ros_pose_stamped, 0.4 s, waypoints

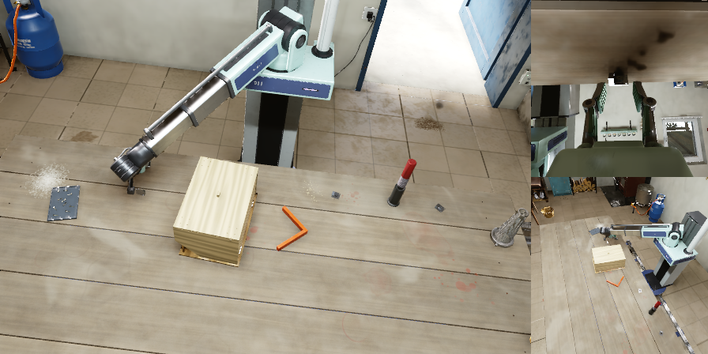R 438 -474 34, -74 -5 -67, 6 -100 0, 44. Base. Camera 1575 2 1339, -66 0 -75, -9 99 8
pose: {position: {x: 0.4376, y: -0.4740, z: 0.0342}, orientation: {x: 0.913, y: 0.028, z: -0.408, w: 0.015}}
gripper: {position: 0.0435}
base: {forward: 0.0000, left: 0.0000, turn_left: 0.000}

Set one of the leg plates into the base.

pose: {position: {x: 0.4382, y: -0.4741, z: 0.0218}, orientation: {x: 0.913, y: 0.028, z: -0.408, w: 0.015}}
